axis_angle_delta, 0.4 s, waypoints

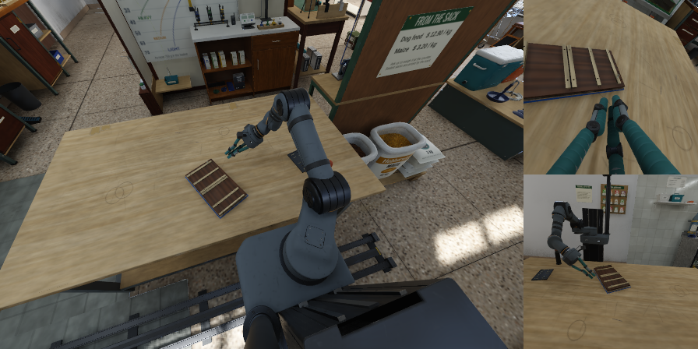R 638 139 82, 11 76 -65, 45 54 71, 12. Base. Camera 8 149 787, 54 -16 -83, -29 -96 0

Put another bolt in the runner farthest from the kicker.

position: -1.9 -9.5 -0.2; rotation: -0.52 0.56 -0.65 37.6
base: 0.0 0.1 0.0
